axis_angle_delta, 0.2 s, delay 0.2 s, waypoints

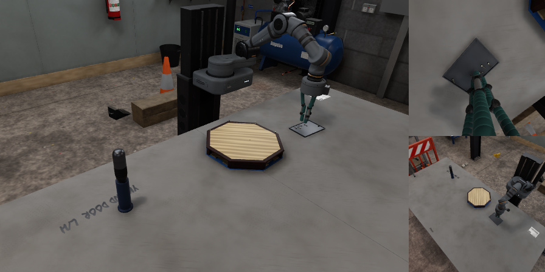R 541 101 44, 0 0 -100, -17 -99 0, 12. Base. Camera 1182 -1118 715, -63 58 -52, 66 75 4

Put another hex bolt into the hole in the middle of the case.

position: -0.4 0.4 0.0; rotation: 0.00 0.00 -1.00 41.2
base: 0.0 0.0 0.0
